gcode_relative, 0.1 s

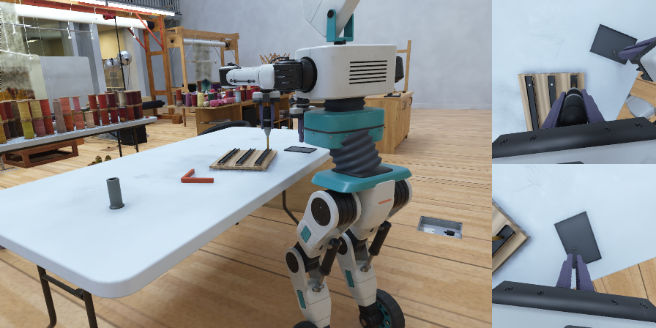R 478 -146 63, 0 0 -100, -4 -100 0, 9. L 510 44 150, 0 0 -100, -57 -82 0, 37. Base. Camera -877 878 409, 86 -44 -26, -47 -88 -5

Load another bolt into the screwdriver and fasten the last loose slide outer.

T1 G91 G1 X0.0 Y0.0 Z0.0 A0.0 B0.0 C0.0 S9.7
T2 G91 G1 X0.0 Y0.0 Z-1.0 A0.0 B0.0 C0.0 S10.2
